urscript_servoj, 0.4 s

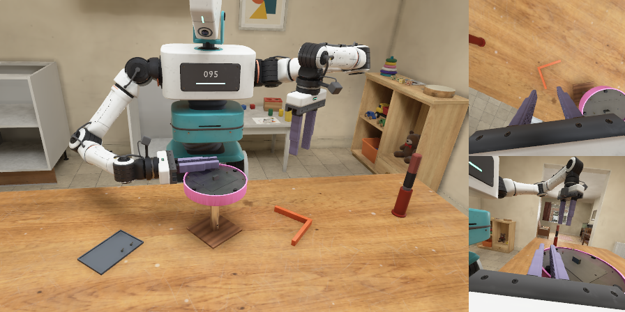R joints 20 40 -34 104 -50 59 -82, 379 -13 198, -9 100 1, 100 9 0, 15. L joints 114 49 -98 103 108 -97 -90, 440 230 269, 0 0 -100, 59 -81 0, 52. Torso joints 336. Base. Camera 1258 -123 655, -88 17 -44, 17 98 4
servoj([0.3462, 0.6973, -0.5983, 1.8172, -0.8678, 1.0380, -1.4365]) # right
rq_move(225) # right
servoj([1.9864, 0.8493, -1.7039, 1.8013, 1.8775, -1.6849, -1.5627]) # left
rq_move(151) # left
set_torso([0.336])
set_base([0.000, 0.000, 0.0000])

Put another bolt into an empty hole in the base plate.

servoj([0.3717, 0.7370, -0.5808, 1.8415, -0.8460, 1.0450, -1.3741]) # right
rq_move(211) # right
set_base([0.000, 0.000, -0.0002])
